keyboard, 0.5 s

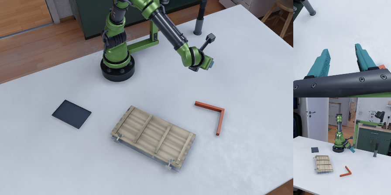R 229 759 738, 40 70 59, 82 1 -57, 59. Camera 967, 0 81 59, 100 0 0

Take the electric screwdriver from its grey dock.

> d33 r18 w107 k9 q18 j4 z7
